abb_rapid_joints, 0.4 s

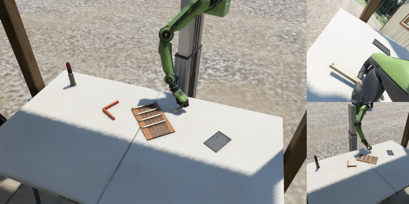R joints -47 34 65 16 42, 68 -440 18, -1 2 -100, 99 -16 -1, 1, tips 18 35 106, 19 57 107, 7 44 65, -10 42 58. Torso joints 905. Base. Camera 627 -1664 1197, -41 64 -65, 84 54 -1
MoveAbsJ [-46.9,34.1,65.5,16.0,42.0], vmax, fine, tool0;
g_MoveTo 0.8;
Set_thumb [17.9,34.8,105.7];
Set_index [19.0,57.0,107.4];
Set_middle [6.7,44.2,64.7];
Set_ring [-9.8,41.7,57.6];
Set_torso [905.1];
Set_base [0.0,0.0,0.0];

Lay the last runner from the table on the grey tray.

MoveAbsJ [-47.7,34.7,66.6,15.7,42.6], vmax, fine, tool0;
g_MoveTo 0.0;
Set_thumb [17.6,38.2,104.0];
Set_index [18.8,52.9,106.6];
Set_middle [6.7,44.4,64.4];
Set_ring [-9.8,41.5,57.5];
Set_base [-0.2,0.0,0.0];
